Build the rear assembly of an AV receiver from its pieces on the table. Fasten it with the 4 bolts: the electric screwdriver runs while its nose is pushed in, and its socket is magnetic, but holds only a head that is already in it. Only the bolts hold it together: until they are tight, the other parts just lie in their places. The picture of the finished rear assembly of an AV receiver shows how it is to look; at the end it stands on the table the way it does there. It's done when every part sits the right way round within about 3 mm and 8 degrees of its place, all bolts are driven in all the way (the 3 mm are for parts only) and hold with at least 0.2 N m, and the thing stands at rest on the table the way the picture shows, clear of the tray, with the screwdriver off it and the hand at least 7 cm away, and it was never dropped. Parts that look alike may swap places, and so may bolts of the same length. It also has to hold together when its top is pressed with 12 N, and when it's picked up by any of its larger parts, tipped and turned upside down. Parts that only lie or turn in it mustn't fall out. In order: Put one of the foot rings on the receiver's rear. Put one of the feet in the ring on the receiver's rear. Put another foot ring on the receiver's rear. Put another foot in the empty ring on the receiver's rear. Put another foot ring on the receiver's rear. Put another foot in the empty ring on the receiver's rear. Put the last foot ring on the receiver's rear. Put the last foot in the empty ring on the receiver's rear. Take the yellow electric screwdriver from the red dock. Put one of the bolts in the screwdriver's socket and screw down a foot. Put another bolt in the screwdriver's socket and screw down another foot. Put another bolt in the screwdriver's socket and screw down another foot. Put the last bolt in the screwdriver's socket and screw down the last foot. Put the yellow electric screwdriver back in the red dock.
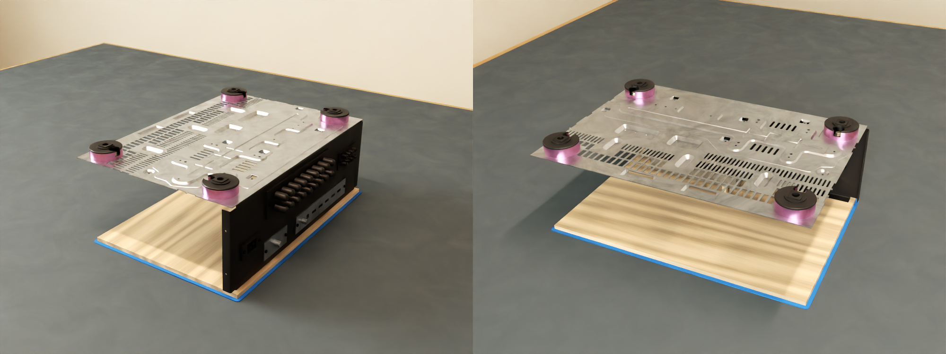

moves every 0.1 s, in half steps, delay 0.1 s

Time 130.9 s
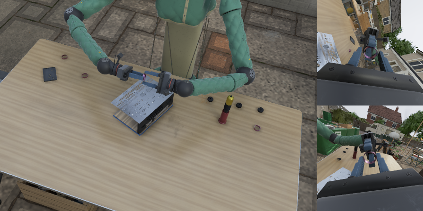C552 R502820545594499467471450418036e394824677 L501820545405500532515412545039e654855596

hold
L501496503500500500496
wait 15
R502496501500500500520
hold
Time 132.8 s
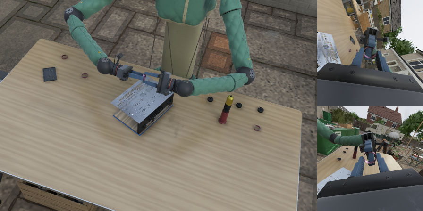C552 R502820545594499467471450418036e394824677 L501819545405501532515412545037e654855596

hold
hold
R501498503 L504498501
R489498507 L514498496
R472500516 L529500489498500499500
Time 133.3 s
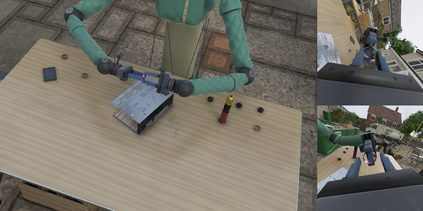C552 R502820545594499467471451418056e394824677 L501820545405501532515412545037e654855596

R455512536503500509500e476478528 L525512483490502486500e510470482
R447530558505498523500 L504526480481504468500
R442540574508498532500 L491534476474506458500
R444550580511498535500 L484542472470506452500
